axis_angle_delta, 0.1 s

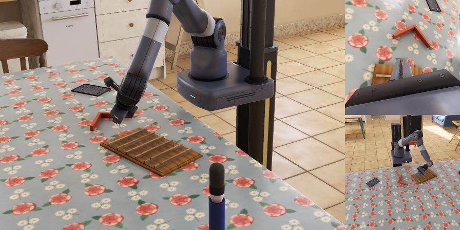R 494 127 79, 4 -69 -72, -74 -51 45, 6. Base. Camera 1001 1652 773, -39 -83 -40, -90 44 -3

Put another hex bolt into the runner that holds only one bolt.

position: 0.6 4.6 0.3; rotation: 0.22 -0.86 -0.46 14.3; gripper: 0.0
base: 0.0 0.0 0.0
